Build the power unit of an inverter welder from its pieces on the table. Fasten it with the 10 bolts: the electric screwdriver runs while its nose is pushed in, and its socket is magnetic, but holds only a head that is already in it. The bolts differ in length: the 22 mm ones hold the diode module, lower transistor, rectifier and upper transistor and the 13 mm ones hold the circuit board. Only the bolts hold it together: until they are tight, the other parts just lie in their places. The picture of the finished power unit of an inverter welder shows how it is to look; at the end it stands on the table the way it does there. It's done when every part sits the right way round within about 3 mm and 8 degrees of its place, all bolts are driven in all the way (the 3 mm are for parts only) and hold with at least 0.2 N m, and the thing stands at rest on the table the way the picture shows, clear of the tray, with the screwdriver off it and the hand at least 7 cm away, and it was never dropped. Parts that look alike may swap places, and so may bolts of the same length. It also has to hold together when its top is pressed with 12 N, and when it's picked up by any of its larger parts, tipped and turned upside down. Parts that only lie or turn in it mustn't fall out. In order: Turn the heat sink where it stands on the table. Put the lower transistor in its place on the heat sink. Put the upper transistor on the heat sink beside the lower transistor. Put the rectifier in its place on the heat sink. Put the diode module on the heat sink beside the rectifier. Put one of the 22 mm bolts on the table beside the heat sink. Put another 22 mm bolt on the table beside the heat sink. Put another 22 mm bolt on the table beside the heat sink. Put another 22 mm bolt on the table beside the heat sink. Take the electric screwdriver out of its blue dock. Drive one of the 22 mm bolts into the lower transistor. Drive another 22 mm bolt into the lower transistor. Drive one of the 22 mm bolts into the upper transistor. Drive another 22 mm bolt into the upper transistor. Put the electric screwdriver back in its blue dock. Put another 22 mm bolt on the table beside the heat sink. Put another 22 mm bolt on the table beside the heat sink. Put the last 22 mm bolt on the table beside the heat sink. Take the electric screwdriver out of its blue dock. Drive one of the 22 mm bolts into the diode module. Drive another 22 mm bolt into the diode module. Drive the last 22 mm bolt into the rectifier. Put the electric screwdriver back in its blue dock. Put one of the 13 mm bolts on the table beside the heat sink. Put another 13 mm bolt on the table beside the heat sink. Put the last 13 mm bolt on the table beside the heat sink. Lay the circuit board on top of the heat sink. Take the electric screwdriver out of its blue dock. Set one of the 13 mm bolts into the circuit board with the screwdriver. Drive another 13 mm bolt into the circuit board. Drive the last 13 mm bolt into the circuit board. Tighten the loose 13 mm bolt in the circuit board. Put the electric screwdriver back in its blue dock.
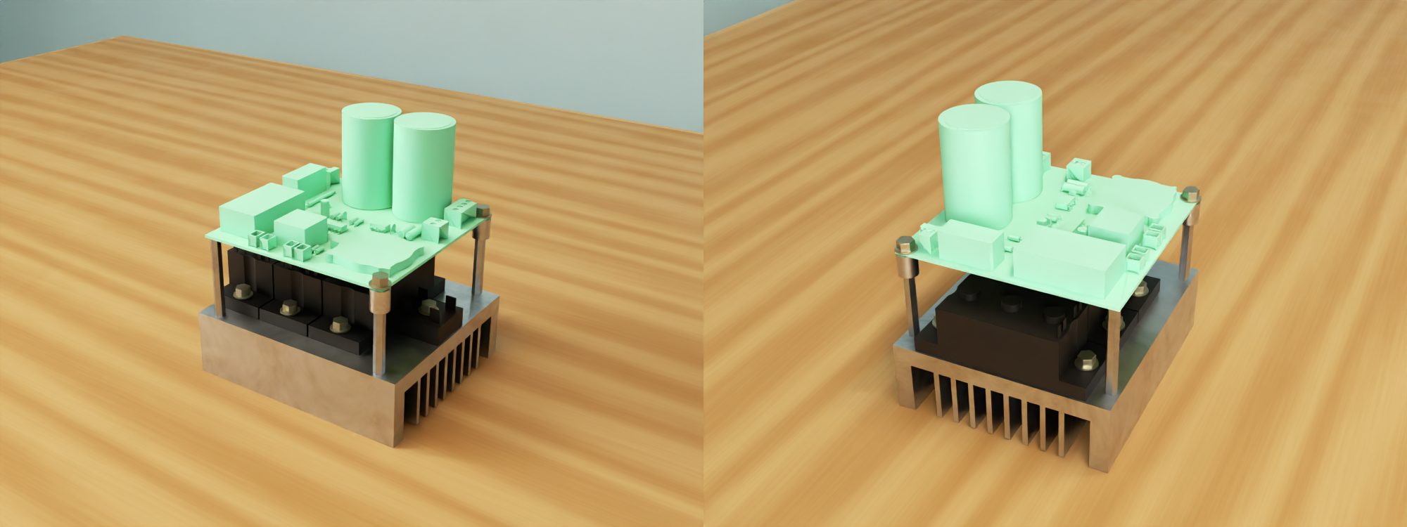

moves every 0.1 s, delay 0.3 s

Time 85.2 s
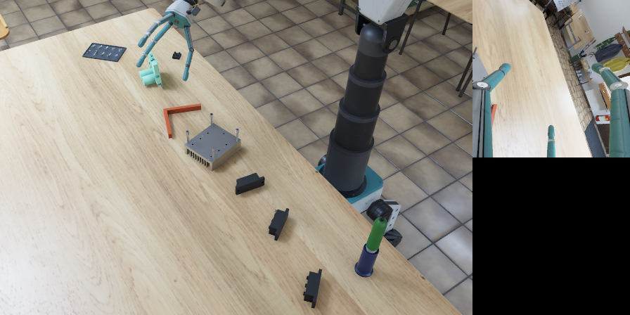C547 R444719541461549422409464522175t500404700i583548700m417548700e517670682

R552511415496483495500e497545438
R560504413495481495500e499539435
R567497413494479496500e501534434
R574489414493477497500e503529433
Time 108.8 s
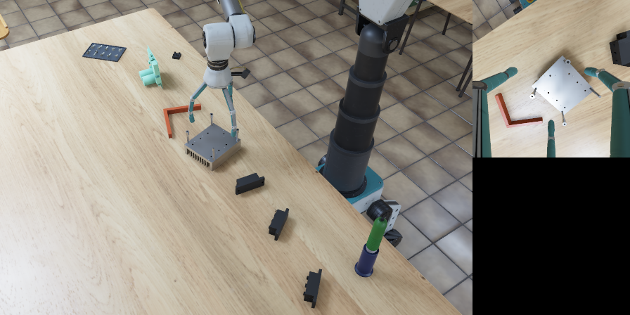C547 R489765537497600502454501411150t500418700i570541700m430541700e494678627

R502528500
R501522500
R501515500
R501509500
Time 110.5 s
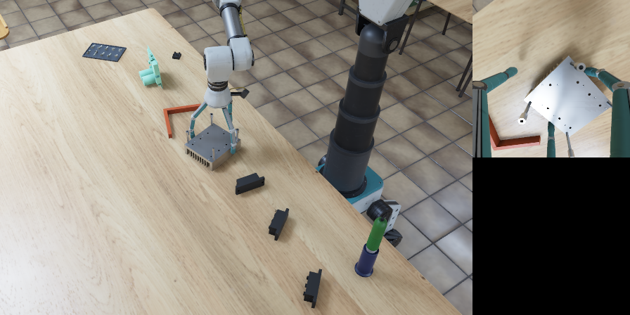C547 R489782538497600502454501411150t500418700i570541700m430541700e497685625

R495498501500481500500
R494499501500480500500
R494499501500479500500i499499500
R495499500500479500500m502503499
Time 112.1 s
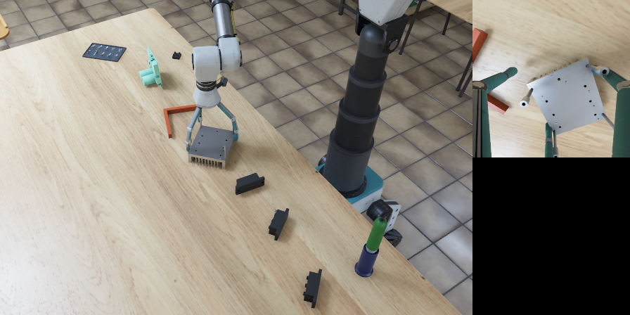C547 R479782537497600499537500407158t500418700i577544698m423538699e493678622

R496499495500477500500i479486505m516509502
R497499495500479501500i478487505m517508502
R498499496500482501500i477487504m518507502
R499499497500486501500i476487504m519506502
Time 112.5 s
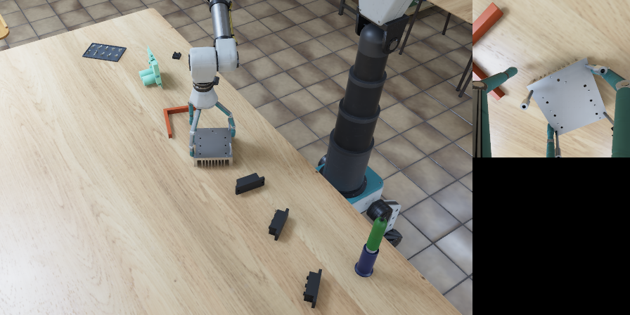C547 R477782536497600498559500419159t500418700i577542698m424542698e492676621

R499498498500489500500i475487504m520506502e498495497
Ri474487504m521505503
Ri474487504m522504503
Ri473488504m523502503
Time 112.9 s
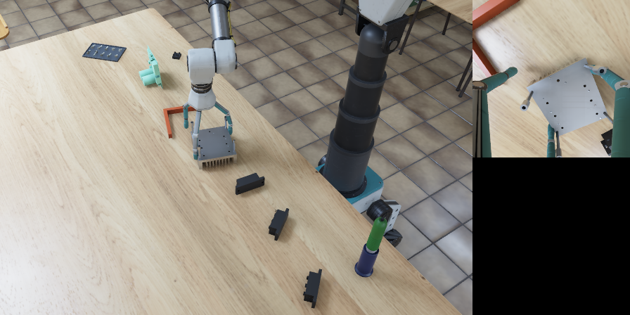C547 R475782535497600498572501431158t500418700i576541698m424544698e492676619

R501499500500498501500i472488504m524500503
Ri472489504m525499503
Ri471489504m526498504
Ri470489504
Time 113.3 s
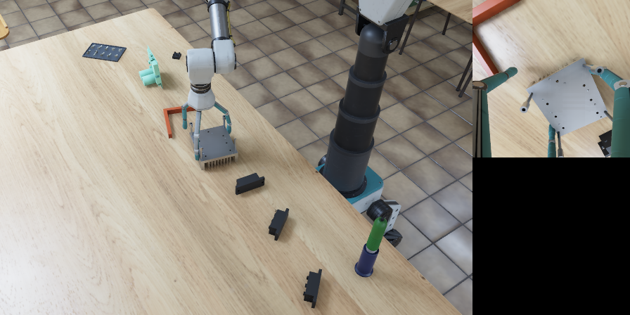C547 R475782534498600498574500433158t500418700i575540699m424546698e492674618

Ri469489504m527497504
Ri468490504m528496504
Ri467490504m529495504
Rm530495503
Ri466490503m530495503
Rm530495503
Ri465489504m530495503
Ri464490504
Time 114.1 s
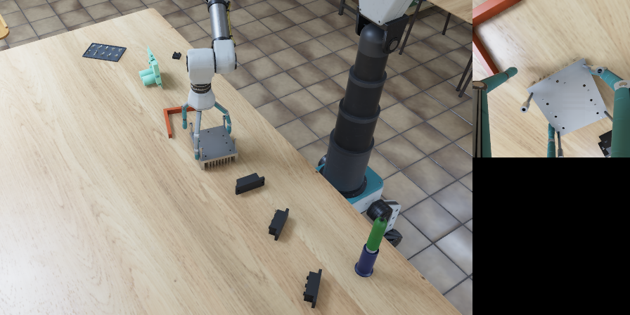C547 R475782535497600498574501433156t500418700i575541699m426543699e492674618

Ri463490503m531496503
hold
Ri462489503m532496503
hold
Ri461489503
Rm533497503
Ri460489503
hold
Ri459488503m534497503
hold
hold
Ri458488503m535497503
hold
Ri457488503m535498503
hold
Rm536498503
Ri456488503
hold
Rm537498503
hold
Ri455487503
hold
Rm538499503
hold
hold
hold
Rm539499503
hold
hold
hold
Ri454487503
Rm540499503
hold
Rm540500502
hold
hold
Rm541500502
hold
hold
hold
hold
Rm542500501
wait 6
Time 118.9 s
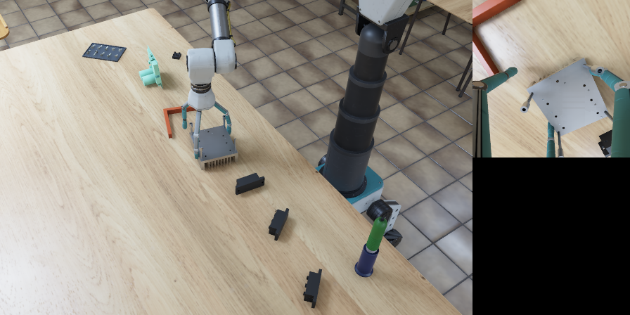C547 R475782534497600498574501433154t500418700i574542699m428541700e492675618

hold
R502499500500499500500m542501501
R502499500500501500500
R503499501500505500500
R505499503500510500500
R506499504500515500500
R507499505500518500500
R507498505500519501500m540497501
R507497504500519501500i460490501m539494501
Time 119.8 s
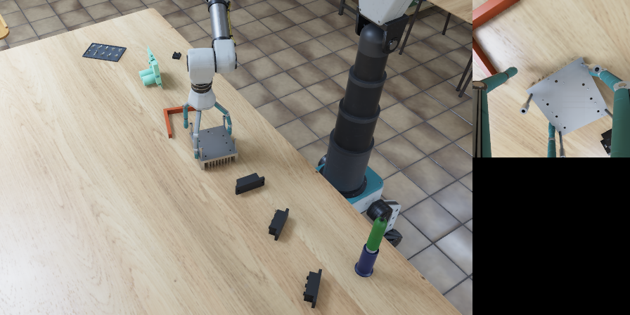C547 R476782535497600498570500429153t500418700i572542700m430543699e492675619

R506494503500517500500i461493501m538494501
R505487502500513500500i463495501
R503476501500508500500i465498500
R502463500i467500500m536491501e493482508
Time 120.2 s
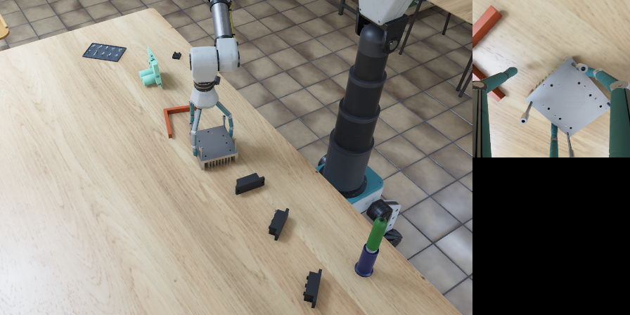C547 R478782537496600499553501415148t500418700i567536701m433548699e493677621

R502453499i470500500m534490501
R502452501i503502500m493495501
R501456500i530505499m469503500
R501465500i532505498m467502499
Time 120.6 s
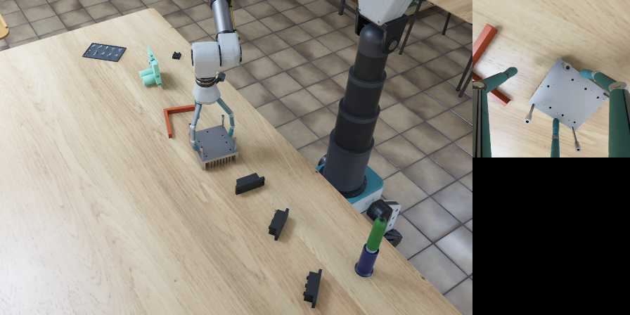C547 R479776537496600499542501409122t500418700i546535702m457545700e492675623

R502475500i520504498m480501498
R502486500
Ri503501499m497500499
hold
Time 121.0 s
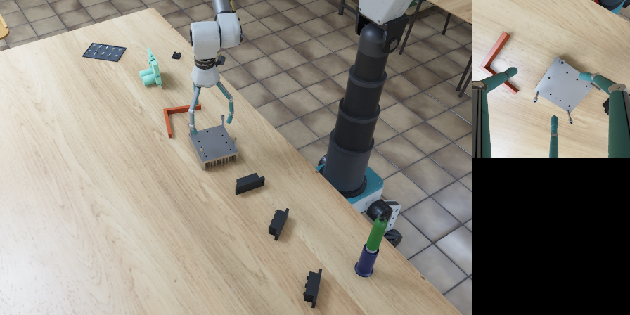C547 R479762537496600499542501409141t500418700i562539701m438542701e489668626

hold
hold
hold
hold
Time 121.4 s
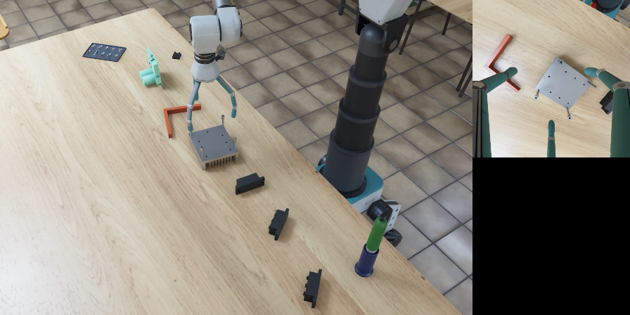C547 R479758537496600499542501409151t500418700i571541700m429541699e489667626

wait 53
R503499498
R505499495
R509499489
R514499482t500501500i499499500m501499500
R520500474t500503500i495497501m506496501
R525500468t500511502i485491503m515491503
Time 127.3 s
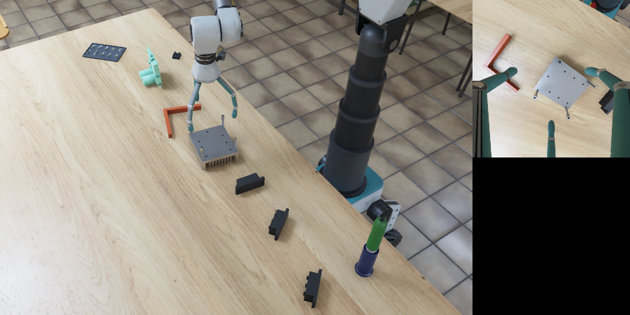C547 R480758537497600499542501409151t500418700i571541699m429541699e489667626

R529500463500501501500t500524502i469482502m531482502e502505466
R531499461t500530501i463479499m537479499
R532499459t500535496i459477492m541477492
R533499458t500495498i513508498m486508498
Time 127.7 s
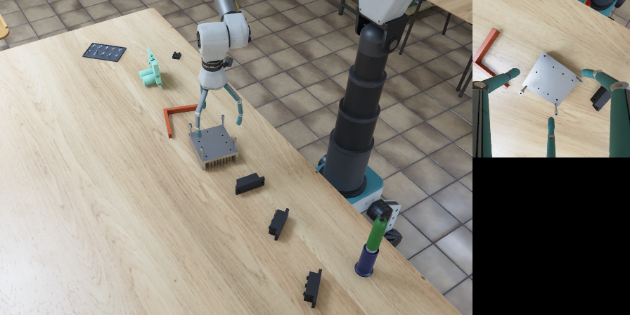C547 R486759528497600499542501409128t500427701i560534702m441534701e489669619

R534500456t500484499
R534502456t500506500i507503501m493504501
R531508459500501500500t500514500i493495500m508496500
R528514463t500501500i496498500m504498500
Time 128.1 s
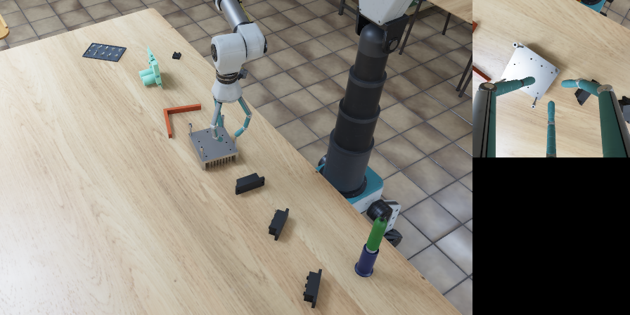C547 R496759514496600499541501409078t500448700i537521700m463521700e491671605

R522518471t500492500i506504500m494503500
R516519479t500500499i501501500m499500500
R510518488t500500499i503501500m497501500
R506516495t500499500
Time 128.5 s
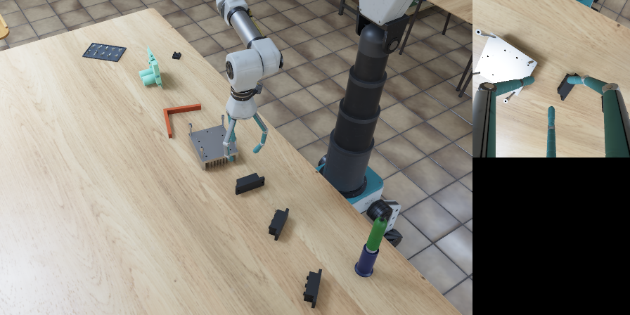C547 R506762501496600500541501409081t500452700i540523700m460523700e495674591

R503511499e502503498
hold
hold
hold
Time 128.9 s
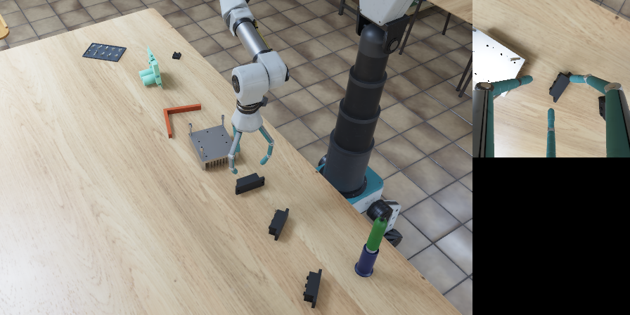C547 R508768496496600500540501409087t500450699i543525700m457525700e499678585

hold
hold
hold
hold
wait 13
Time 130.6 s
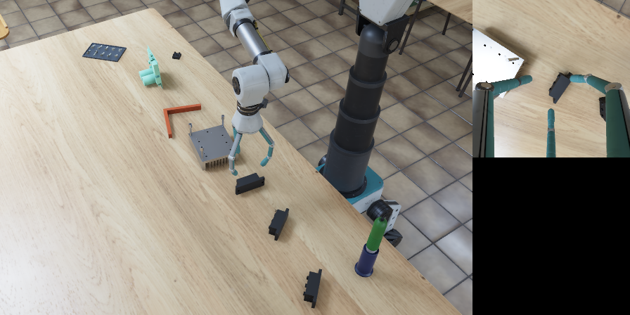C547 R509769496496600499541501409088t500450700i544525700m456525700e499678585

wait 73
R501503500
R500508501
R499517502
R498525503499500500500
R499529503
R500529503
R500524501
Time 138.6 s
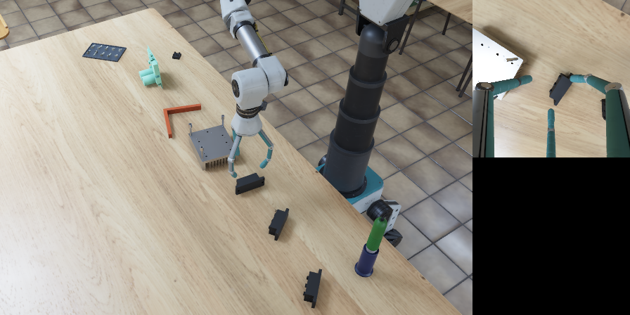C547 R508773497496600499541501409088t500450700i544525700m456525700e500679585

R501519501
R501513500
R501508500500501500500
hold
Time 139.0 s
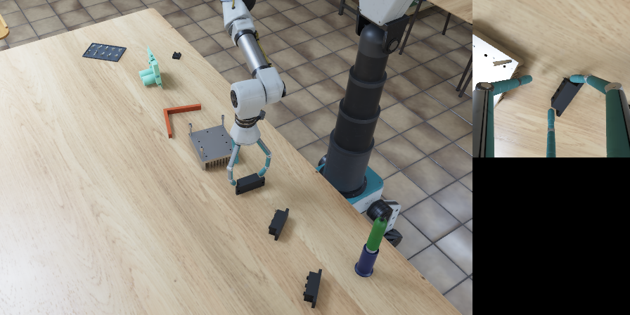C547 R508782498496600499541500409088t500450700i544525700m456525700e502683585

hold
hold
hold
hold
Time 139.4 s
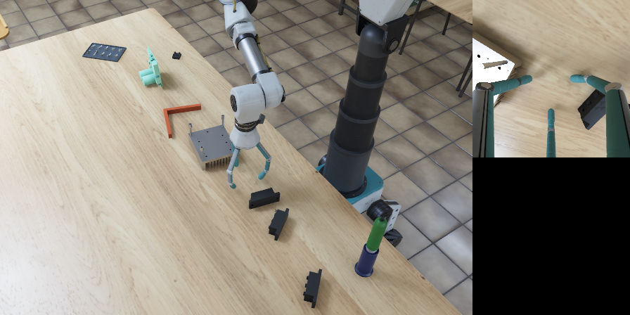C547 R508785498496600499540500408088t500450700i544525700m456525700e503685585

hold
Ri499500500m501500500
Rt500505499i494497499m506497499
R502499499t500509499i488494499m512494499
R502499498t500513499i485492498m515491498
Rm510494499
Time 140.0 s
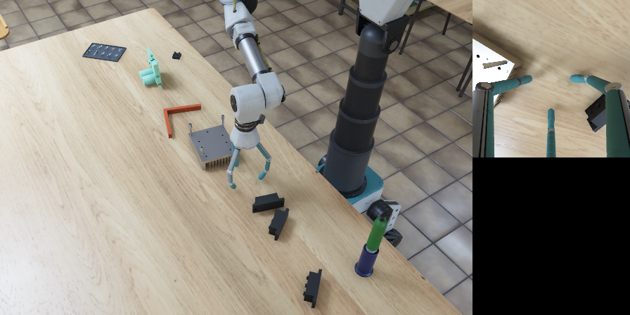C547 R508785498496600499540500408087t500450700i543525700m457525700e503685585

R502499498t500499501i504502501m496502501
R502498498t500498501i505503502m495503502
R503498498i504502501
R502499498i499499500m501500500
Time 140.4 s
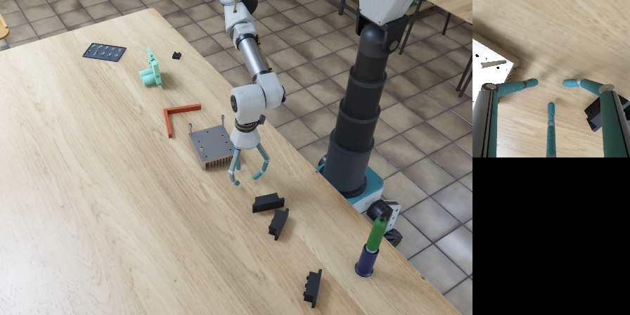C547 R508785497496600499540500408055t500463698i528517698m472516698e504685585

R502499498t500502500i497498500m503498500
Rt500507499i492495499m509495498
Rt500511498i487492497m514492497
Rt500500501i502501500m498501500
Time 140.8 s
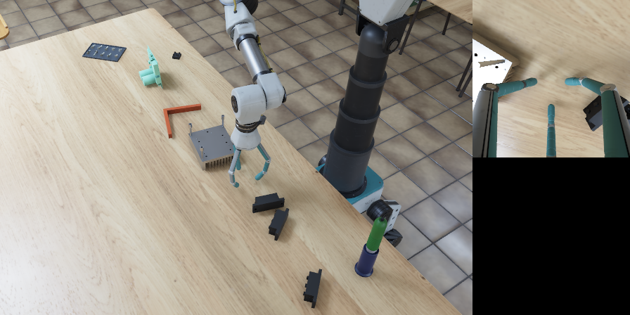C547 R508785497496600499540500408064t500461699i533519699m467519700e504685584

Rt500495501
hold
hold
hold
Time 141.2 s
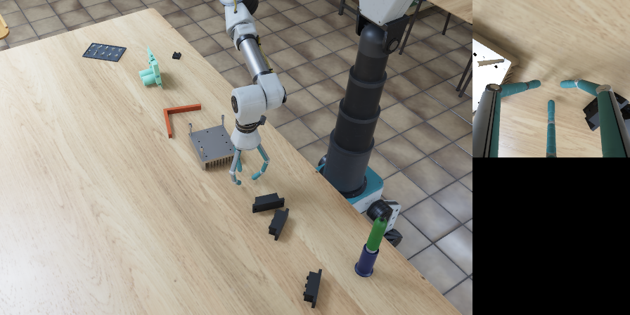C547 R508785496496600499540500408051t500467699i527515699m473515698e504685584

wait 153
R501498500t500499500i501501500m498501500
R502495499
R503491497t500496500i504502500m496502500
R506485494t500496500
R509480490500501500500i503502500m497502500
R515475483500503500500t500494500i505503500m495503500e500490486
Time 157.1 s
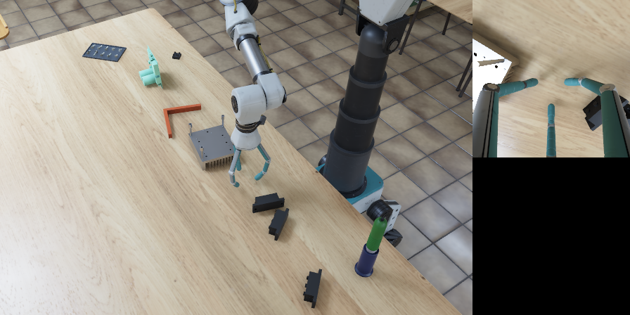C547 R508785496496600499540500408062t500463699i532519699m467519699e504685584

R520473477500505500500t500496500i503502500m497502500
R525474471500508500500t500493500i506503500m494503500
R529477469501509500500t500497500i503502500m497502500
R527481470501509500500t500496500i504503500m496502500
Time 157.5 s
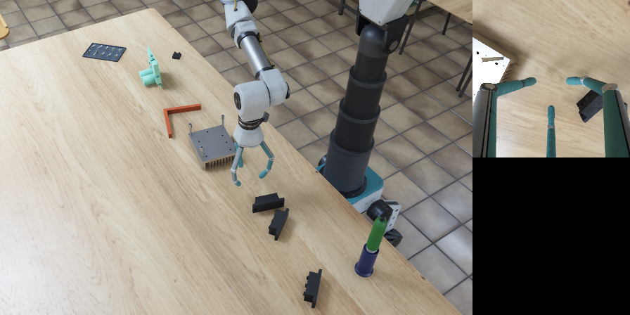C547 R511779493496600498539500408072t500457699i537521699m463521699e504683582

R524485475501508500500
R517490482500506500500
R512493489
R507496494
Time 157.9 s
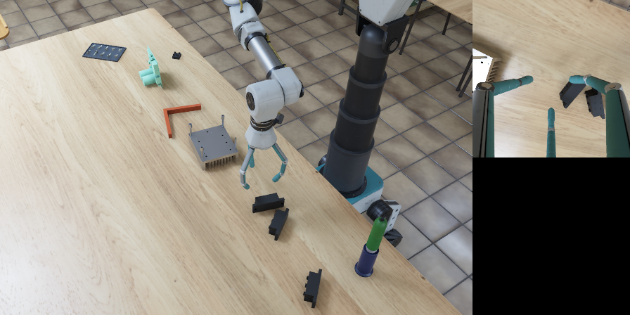C547 R519772484496600499530500405084t500452699i542524699m458524699e507681572

hold
hold
hold
hold
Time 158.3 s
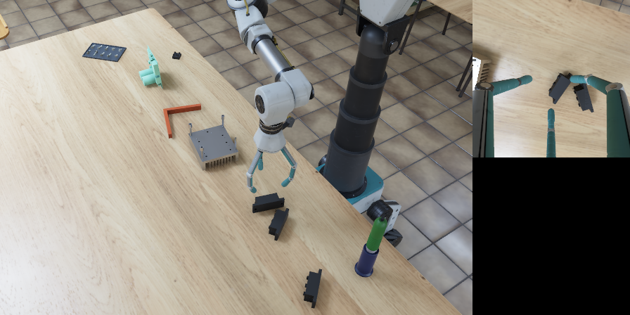C547 R524769479497600500525500403087t500450699i543525699m457525699e510681568

hold
hold
hold
hold
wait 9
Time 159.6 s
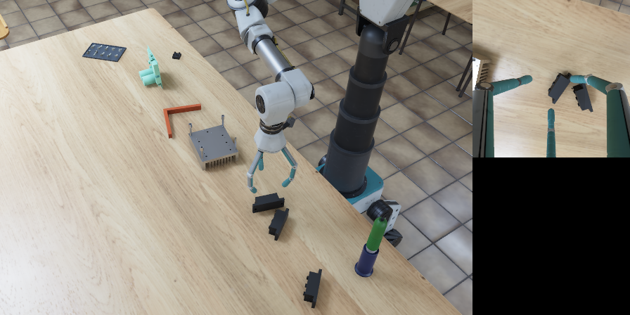C547 R524769478497600499525500403087t500450699i543525699m457525699e510681568

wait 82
R501500500
R500505501500501501500
R499511502
R499520504
R499527504500501500500
R500530503
R500528502e508509499
R501523501
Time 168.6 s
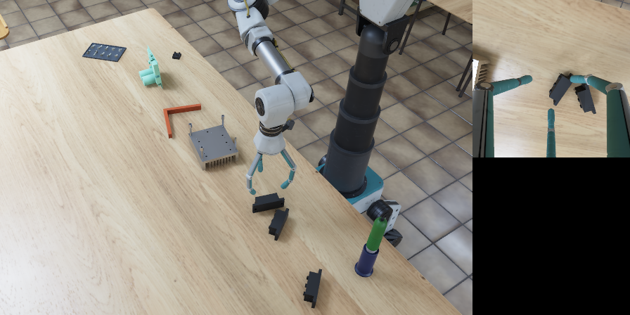C547 R523772479496600500524500403087t500450699i543525699m457525699e511682568

R501518500
R501512500
hold
R500502500
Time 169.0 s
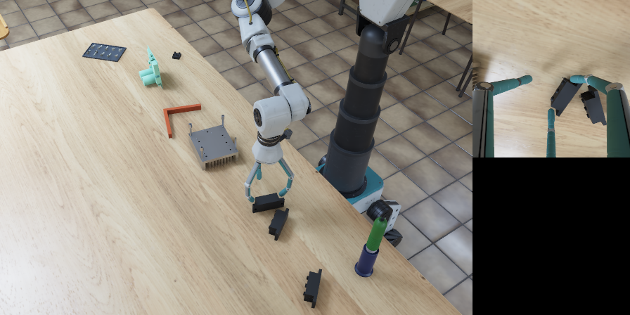C547 R523782480496600500523501403087t500450699i543525699m457525699e514686568

hold
hold
hold
hold
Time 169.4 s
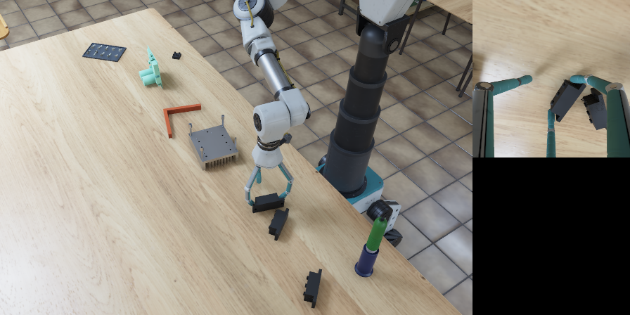C547 R523785480496600500523500403087t500450699i543525699m457525699e515687567

hold
Rt500502500i497498500m503498500
R502499499t500507500i492495500m509495500
R502499498t500511499i487492499m513493499
R502499497t500513498i486491498m515492498
Rt500507499i489494498m510495498
R502499498t500496502i500502501m500503501
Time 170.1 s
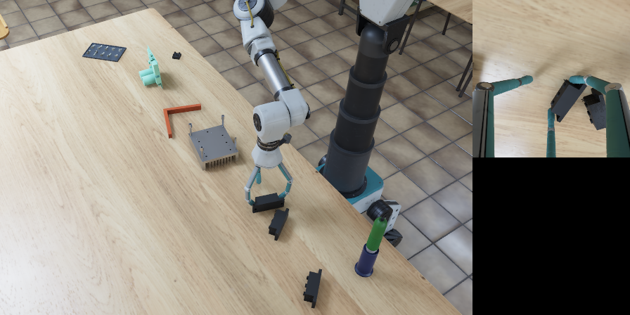C547 R523785480496600500523500403079t500453699i540523699m461522699e515687568

R502499498t500496502i497502501m502502501
R502499497i496502501m503502501
R502499497t500502500i496501500m503500500
Rt500506499i491498499m509497499
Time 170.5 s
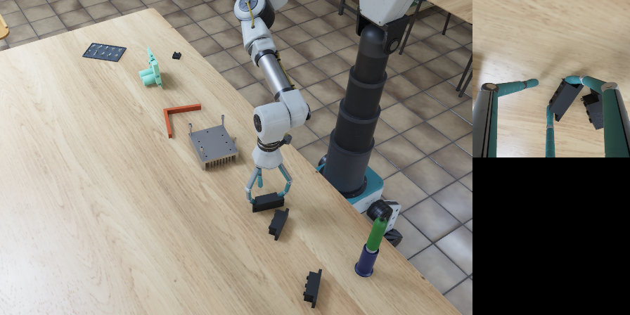C547 R523785479496600500523501403067t500462699i537518699m464518699e515687567

Rt500510498i486494497m514494497
Rt500510498i484493497m516493497
hold
Rt500493501i495502500m505502500
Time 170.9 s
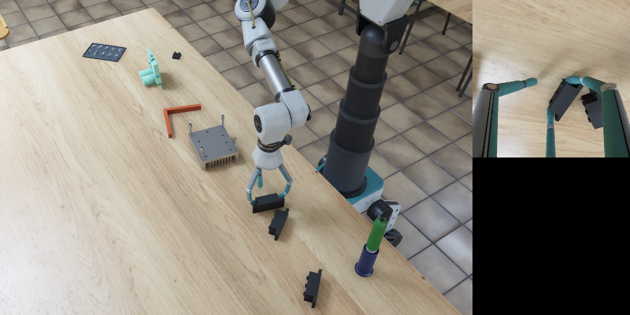C547 R523785479496600500523500403067t500463700i537519700m463519700e516687566

Ri494504500m506503500
Ri493504500m507503500
Rt500499501i492503500m509502500
Ri491501500
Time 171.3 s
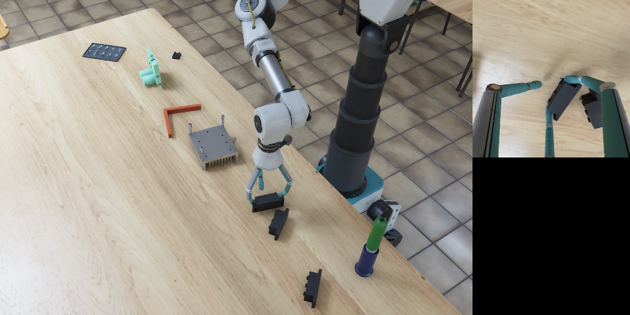C547 R523785478496600500523500403060t500470698i536516699m464516699e516687566

Ri490501499m510501499
Ri489500499m511500499
Ri488500499m512500499
Ri487500499m513499499
Ri486499498m514499498
Ri485499498
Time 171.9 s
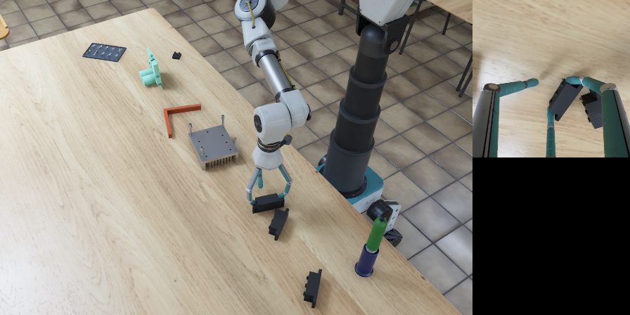C547 R523785479496600499523500403065t500464700i536519700m464519700e516687566

Ri484499498m515499498
Rm516499498
Ri483499497m517499497
Ri482499497m518498497
Ri481498497
Rm519498497
Ri480498496m520498496
Ri479498496m521498496
Ri478498496
Rm522497496
Ri477498496m523497496
Ri476497495m524497495
hold
Ri475497495m525497495
Ri474497495m526497495
hold
Ri473497495m527496495
Ri472497494m528496494
Rm529496494
Ri471496494
Ri470496494m530496494
Rm531495493
Ri469496493
Ri468496493m532495493
Rm533495493
Ri467496493m534495492
Ri466495493
Ri466495492m535495492
Ri465495492
Ri464495492m536494491
Rm537494491
Ri463495491
R501498500m538494490
R501495500i462495491m539494490
R501486500i461494491
R501477500i461494490m540493490
R501468500500498502500i460494490
R501463501500496504500i459494490m541493489
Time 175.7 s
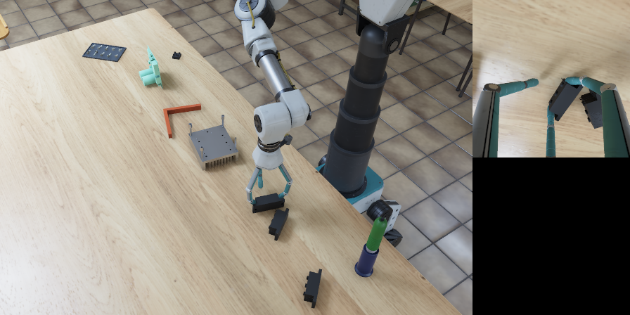C547 R523785479496600500523501403065t500464700i535519700m465519700e516687566

R500466503501490509500m542493489
R499472504502485514500i458493489e491481495
R499483506504480519500m543493489
R498490506506476522500i457493489
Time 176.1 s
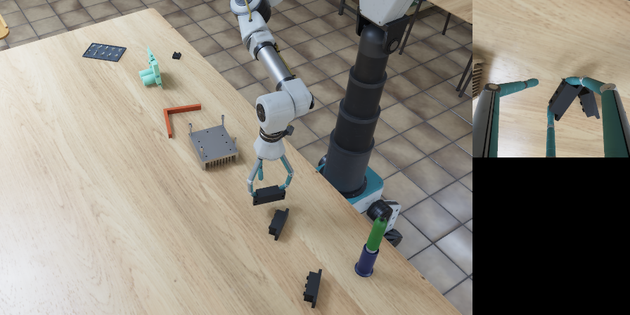C547 R523775479493600499526501403064t500464700i535519700m465519700e512684567

R498497507508474524500i456493488m544493488
R497499507510473525500
R497500507512474526500i455493488
R496500508514475526500m545493488
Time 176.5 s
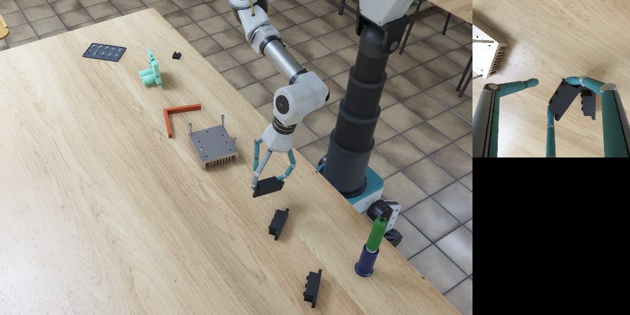C547 R520769481472596500547513412064t500464700i535519700m465519700e510678565

R496501508516476526500
R496501508517477526500
R497503507519479525500e526497474
R497505506520480525500i454493488e530506477
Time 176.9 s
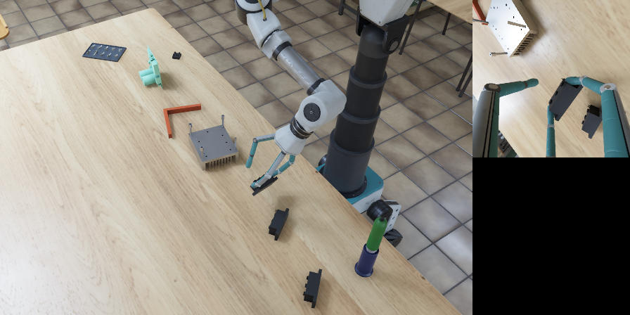C547 R516768483446584500562541433064t500464700i535519700m465519700e514675558

R498511505521482524500e536522484
R500517504522484523500i454494488e542537492
R501522502521487521500e547542496
R503524501518489518500m546494488e548541499
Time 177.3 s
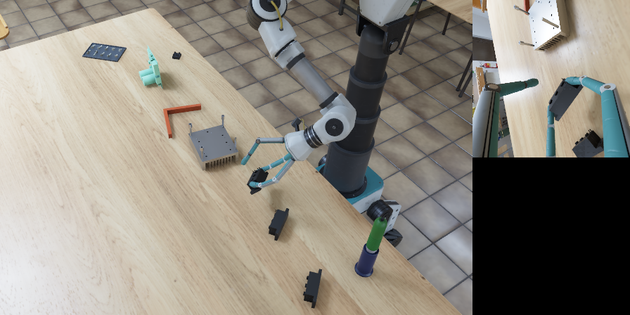C547 R512768485424565500560570462064t500464700i535519700m465519700e522675550

R504522500513492514500
R504517500508495509500e531526503
R505511500504497505500
R506508500e513515505
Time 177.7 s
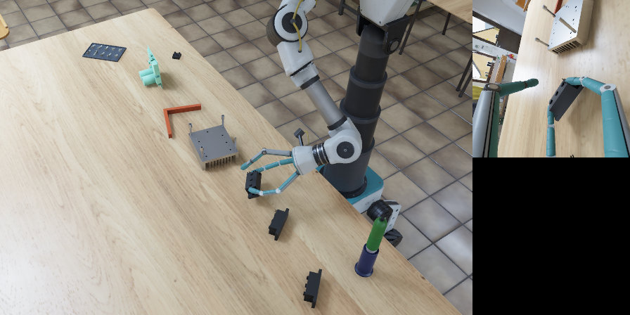C547 R511773486411545501545589489065t500464700i535520700m465519700e537687548

R506506500
R507505501e508511506
R505504501
R503504501e505509506
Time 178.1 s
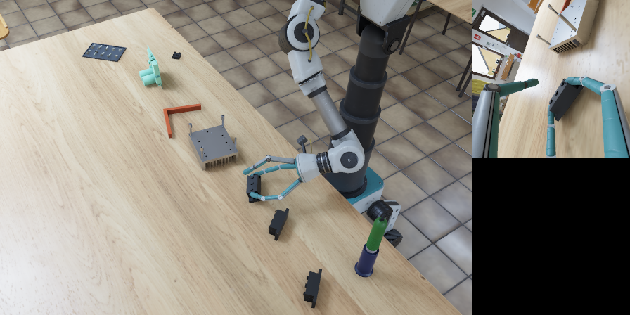C547 R512777485408539501539592495064t500464700i535519700m465519700e546694548

hold
R500503501m546496488
Ri454496487m546496487
hold
